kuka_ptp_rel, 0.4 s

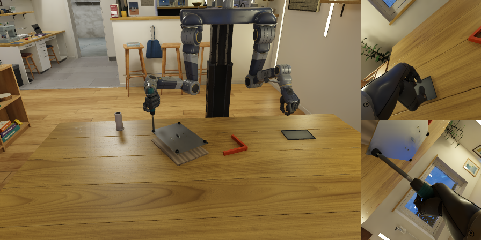R joints 37 7 17 97 -110 60 18, 497 -471 219, 82 -56 -9, 55 83 -13, 0, tips 35 64 103, 20 38 67, 5 37 67, -9 33 62, -22 32 59. L joints 5 -7 8 120 4 -77 -4, 403 261 114, 0 -1 -100, -99 -15 0, 2, tips 17 -34 106, 18 -59 108, 6 -43 74, -10 -40 66, -21 -39 59. Torso joints 619. Base. Camera 1568 -333 677, -90 3 -44, 4 100 -2

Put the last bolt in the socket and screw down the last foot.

R: PTP_REL {A1 -0.09, A2 -0.25, A3 -0.03, A4 -0.57, A5 0.45, A6 -0.40, A7 -0.82}
L: GRIP(2.2)
